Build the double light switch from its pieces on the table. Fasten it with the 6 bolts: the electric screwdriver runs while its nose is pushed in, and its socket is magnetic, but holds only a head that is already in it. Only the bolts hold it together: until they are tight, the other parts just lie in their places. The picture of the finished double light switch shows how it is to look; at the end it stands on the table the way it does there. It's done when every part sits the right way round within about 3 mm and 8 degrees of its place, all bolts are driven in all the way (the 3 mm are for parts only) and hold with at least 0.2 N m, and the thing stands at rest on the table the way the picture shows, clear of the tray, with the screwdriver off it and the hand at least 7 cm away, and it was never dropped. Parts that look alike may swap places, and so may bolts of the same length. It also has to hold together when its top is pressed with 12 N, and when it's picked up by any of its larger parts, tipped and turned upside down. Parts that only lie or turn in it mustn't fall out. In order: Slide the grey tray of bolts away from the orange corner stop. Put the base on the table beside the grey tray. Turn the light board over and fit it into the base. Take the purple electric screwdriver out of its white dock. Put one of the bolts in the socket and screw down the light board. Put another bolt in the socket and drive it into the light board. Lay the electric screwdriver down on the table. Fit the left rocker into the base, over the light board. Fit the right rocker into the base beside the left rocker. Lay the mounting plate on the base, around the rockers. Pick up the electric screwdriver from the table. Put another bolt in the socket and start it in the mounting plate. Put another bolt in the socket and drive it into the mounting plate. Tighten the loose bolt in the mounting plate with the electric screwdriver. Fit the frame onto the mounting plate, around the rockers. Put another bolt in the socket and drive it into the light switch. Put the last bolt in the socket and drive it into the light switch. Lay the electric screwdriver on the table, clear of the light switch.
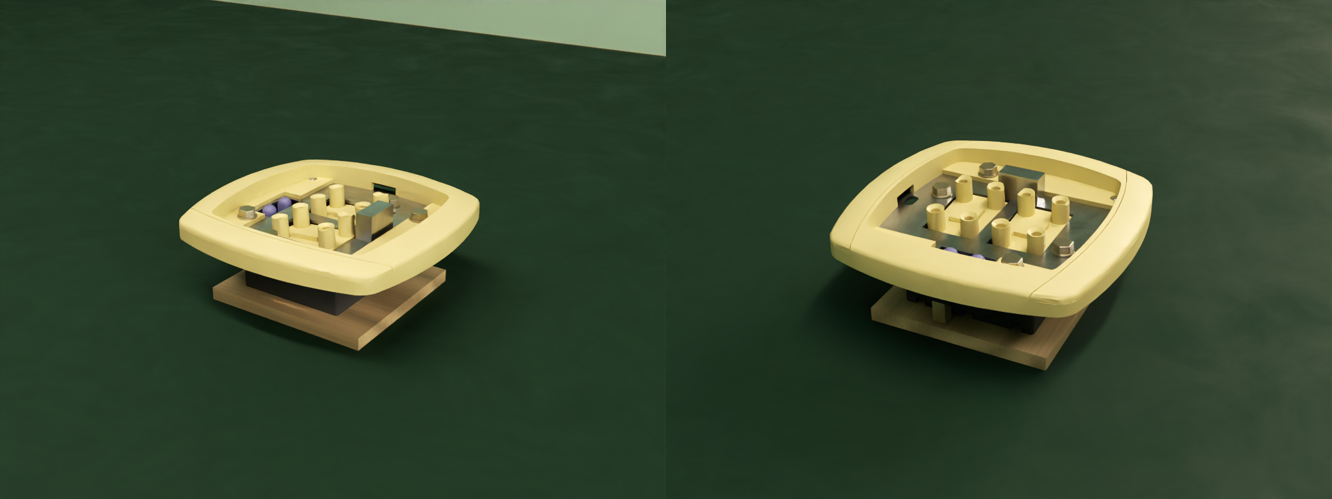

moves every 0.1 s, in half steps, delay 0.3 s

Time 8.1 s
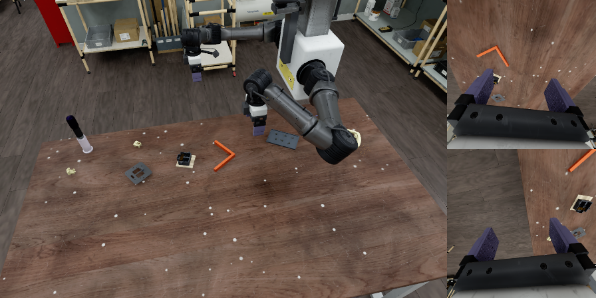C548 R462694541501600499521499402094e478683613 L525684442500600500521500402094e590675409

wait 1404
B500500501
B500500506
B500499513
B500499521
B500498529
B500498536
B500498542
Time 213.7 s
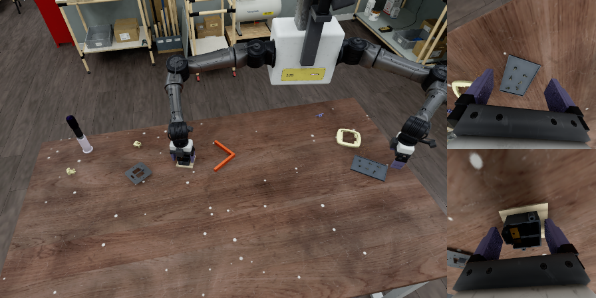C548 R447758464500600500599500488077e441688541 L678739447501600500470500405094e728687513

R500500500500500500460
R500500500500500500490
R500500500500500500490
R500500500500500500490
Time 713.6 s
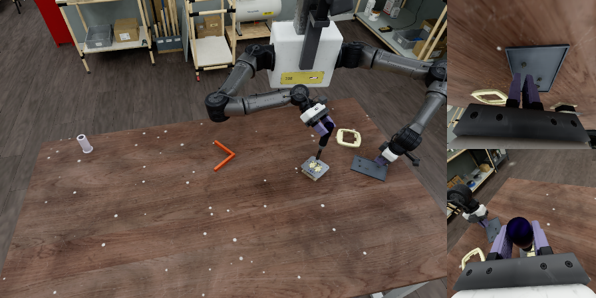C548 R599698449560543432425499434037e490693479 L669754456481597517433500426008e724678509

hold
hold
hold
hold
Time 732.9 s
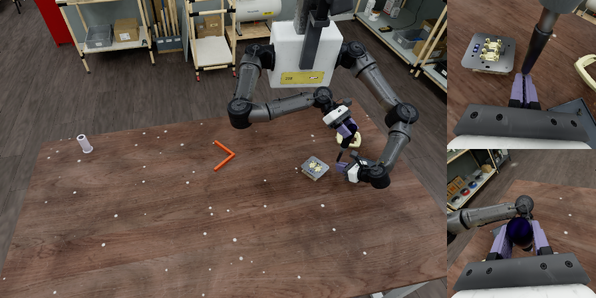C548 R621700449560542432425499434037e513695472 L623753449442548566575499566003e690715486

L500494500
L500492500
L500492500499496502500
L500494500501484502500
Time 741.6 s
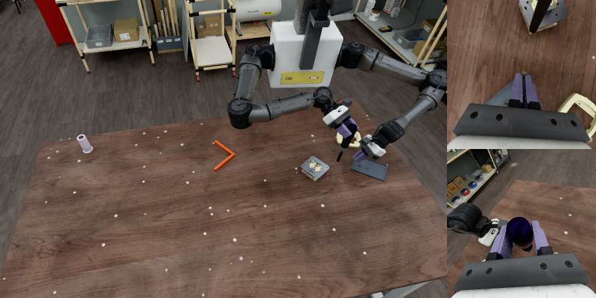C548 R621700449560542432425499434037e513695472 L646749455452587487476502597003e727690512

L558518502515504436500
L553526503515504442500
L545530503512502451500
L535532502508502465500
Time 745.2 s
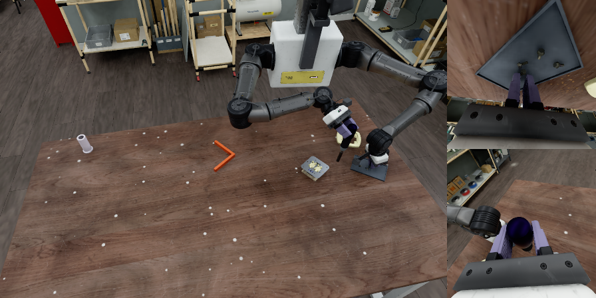C548 R621700449560542432425499434037e513695472 L666757456525597504481501598010e714681498

hold
hold
hold
hold
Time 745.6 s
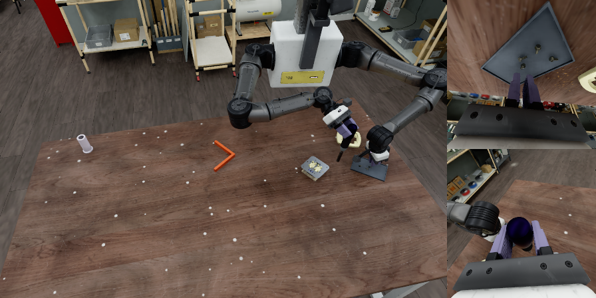C548 R621700449560542432425499434037e513695472 L666755456525597504481501598010e714680498

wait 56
L502508499500506500500
L507516498500512500500
L509522498500516500500
L509524498500516500500
L508522500500510500500
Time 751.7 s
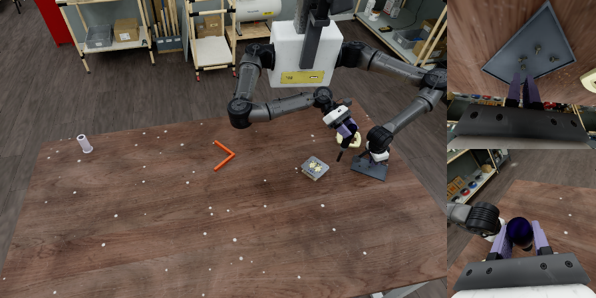C548 R621700449560542432425499434037e513695472 L667757456525597503486501599010e715681498

L506516500
L504510499
L502506499
hold
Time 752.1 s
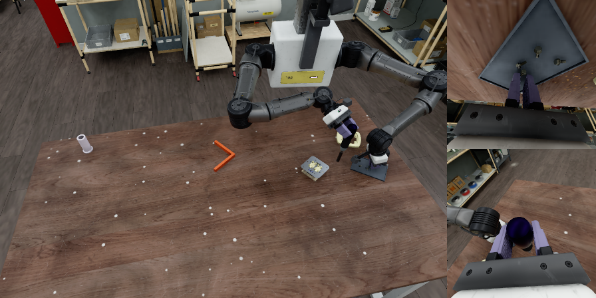C548 R621700449560542432425499434037e513695472 L668761456526597501493501600010e715683499

L500504500500500500490
hold
hold
hold
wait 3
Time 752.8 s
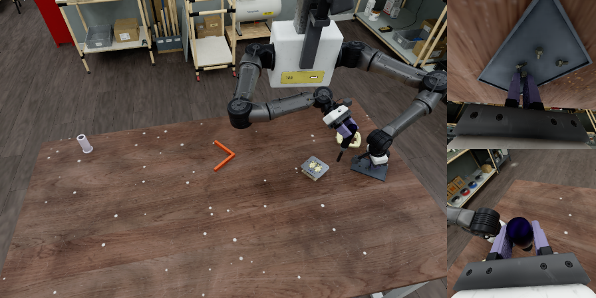C548 R621700449560542432425499434037e513695472 L669762456525597501493500600005e715684499

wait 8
L501502498
L501496498
L501488498500500500500
L494472498501502504500
R502498501 L487460494505506512500
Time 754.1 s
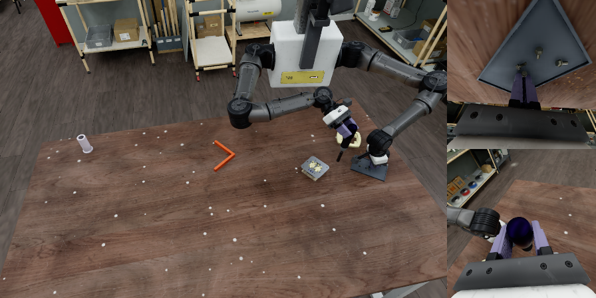C548 R621700449560542432425499434037e513695472 L669762456525597501493501600003e715684499

R502500501 L474456490510514522500
L461460484513520533500
L449470483517526542500
L445480482521530550500
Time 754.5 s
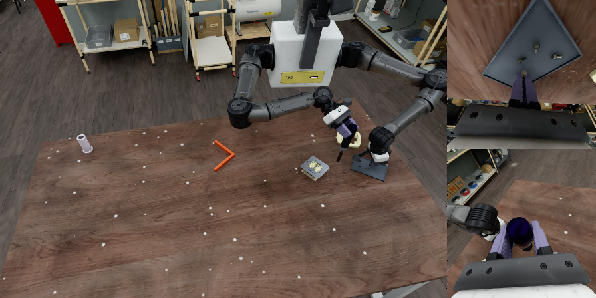C548 R622700449560542432425499434037e514695472 L667755455519598503497498600003e716681500

L441486481520532552500
L441488481520530552500
L439492480522530552500
L441494481522532552500
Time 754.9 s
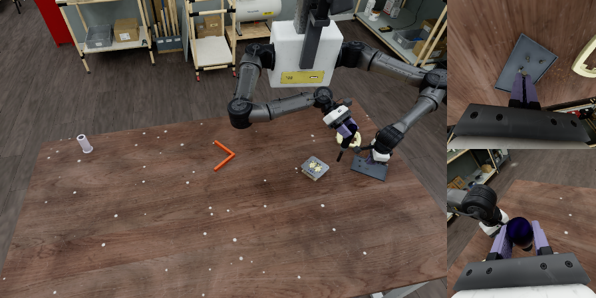C548 R622700449560542432425499434037e514695472 L656749451489598516520486597003e715685498

L441498481520532554500
L442504483520530552500
L446516486521530550500
L447526489518528547500
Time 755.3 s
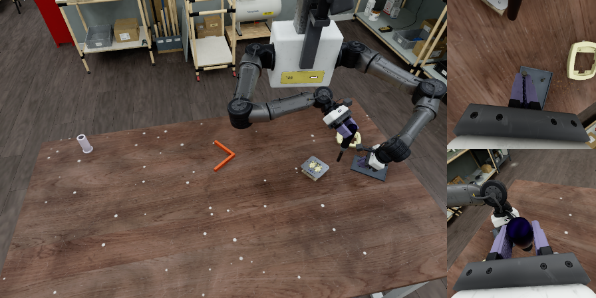C548 R622700449560542432425499434037e514695472 L643748447459583538548485586003e707695492

L451530496514524539500e437550473
L458526507511518528500
L466514515506510514500
R500496500500500500500 L474506519503504505500
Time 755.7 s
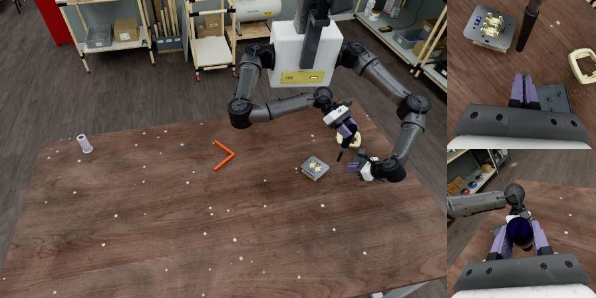C548 R622700449560542432425499434037e514695471 L631752444443557559569495572003e692707485

L485502516
L490502512
hold
hold
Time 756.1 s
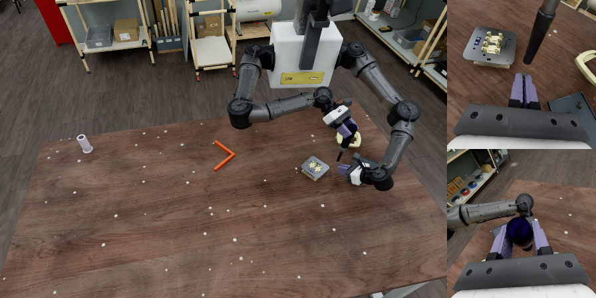C548 R622700449560542432425499434037e514695471 L624755447442549565575499566003e690711485

hold
hold
hold
hold
hold
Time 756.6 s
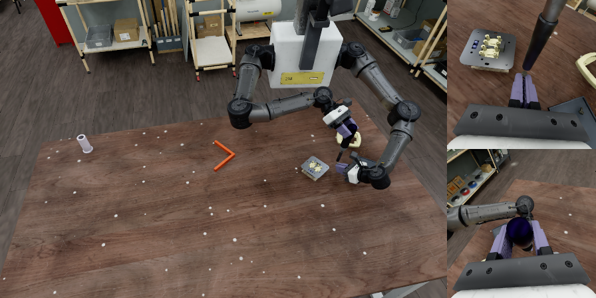C548 R621700449560542432425499434037e514695471 L623755448442549565575499567003e690711485

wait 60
L499496502
L497492503501500502500
L497488503
L497486503
L498488501
L498490499
L501492498
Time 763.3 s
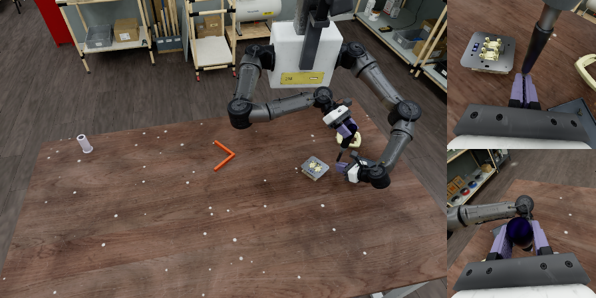C548 R621700449560542432425499434037e514695471 L623753449442548565575500567003e691710485

L501492498500498500500
L500494500500488500500
L499494502501474502500
L503496503501468502500
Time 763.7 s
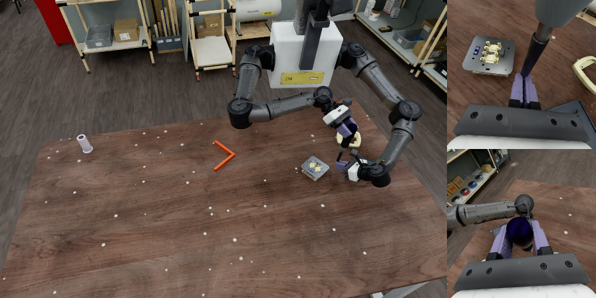C548 R621700449560542432425499434037e514695471 L623752449442548565574499567003e691710485

R504502501500500500500 L506500502502468501500
L502498501500468500500
R501500498 L501496498500466500500e542494529
L501496498499466502500
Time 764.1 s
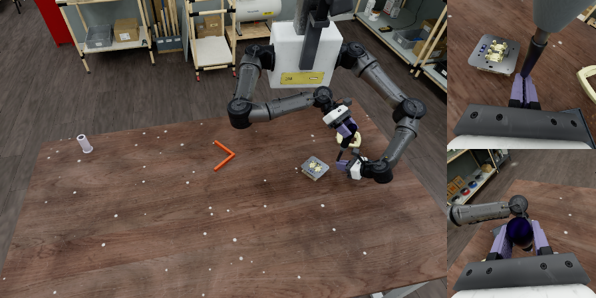C548 R622700449560542432425499434037e514695471 L623751450431548553561500579003e700710490

L500498500499468502500
L499498502501468502500
L499498502501468502500
L501498502500468500500
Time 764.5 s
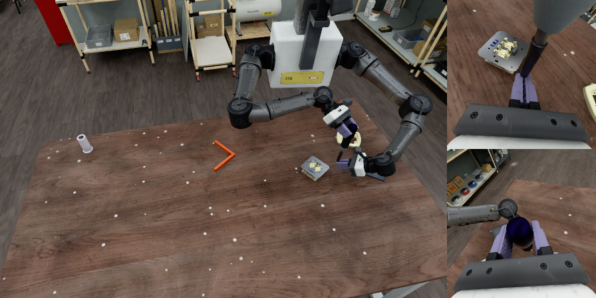C548 R622700449560542432425499434037e514695471 L623751450419549534539500592002e709710497

L503496503500468500500
L503496503499468502500
L502498501499468502500e527486522
L500498500500468500500
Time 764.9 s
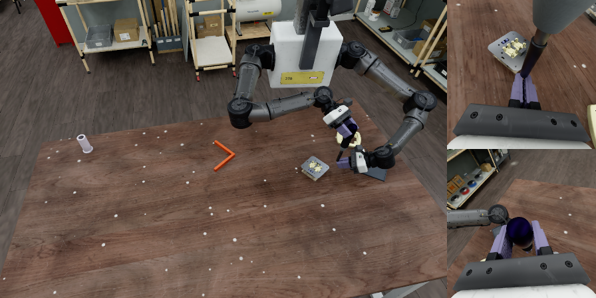C548 R622700449559543432425499434037e514695471 L622751451414548514515500599002e716709503

L501498498500468500500
L501498498500468500500
L500500500500470500500
L499498502
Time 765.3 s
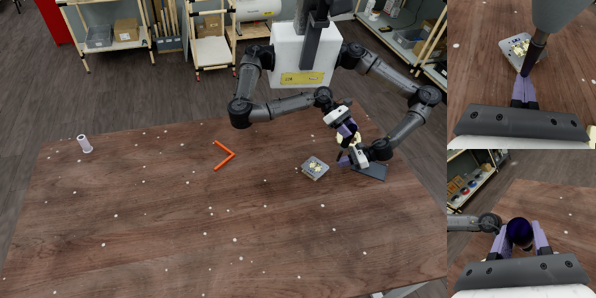C548 R622700449559543432425499434037e514695471 L622751451413548492491500600001e721706507

L500496500499504502500
L500496500499512502500
L500498500500510500500
L500498500500506500500
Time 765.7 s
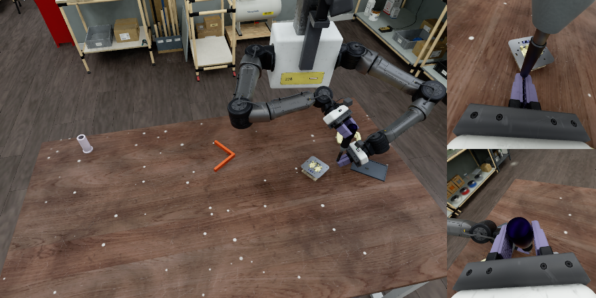C548 R622700449559542432425499434037e514695471 L622751452415548478475500597003e722703508

hold
hold
hold
hold
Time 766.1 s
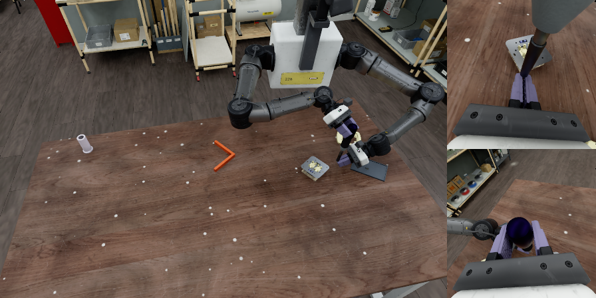C548 R622700449559542432425499434037e514695471 L622751451414548484481499598003e721705508

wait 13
L500500500500498500500
L500502500499494502500
L502506501499490502500
L504512501500486500500
L508514502
L510516503501496498500
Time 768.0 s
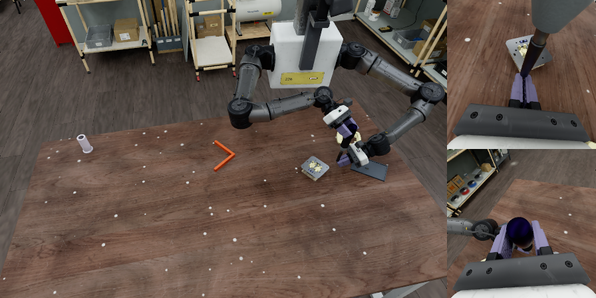C548 R622700449559543432425499434037e514695471 L622752451414547481478500598003e722704508

L508514502
hold
hold
L501502498
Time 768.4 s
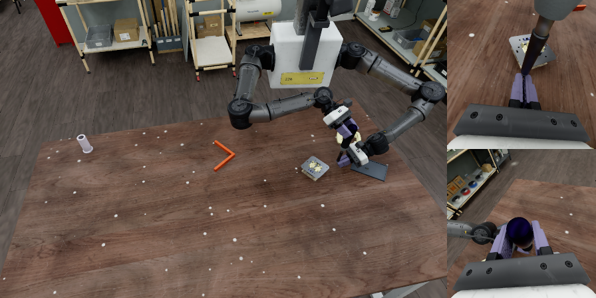C548 R622700449560542432425499434037e514695471 L623754452415548476473500596003e723704509

hold
hold
hold
hold
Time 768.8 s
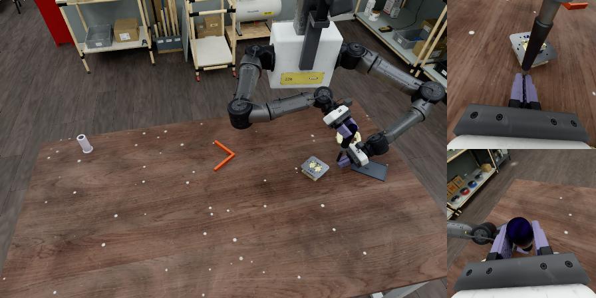C548 R622700449560542432425499434037e514695471 L623755452416548476473500596003e723704509

hold
hold
hold
L500500500
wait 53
L498498499
L496496499
L497492497
L497488497499500502500
L496488499
L498490499
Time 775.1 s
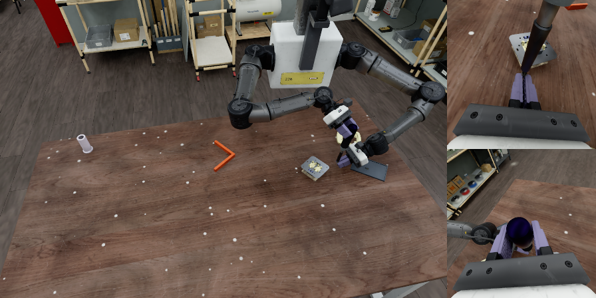C548 R622700449560542432425499434037e514695471 L623754452416548476473500596003e722703509

hold
L501494498
L501494498500504500500
L499494496500518500500
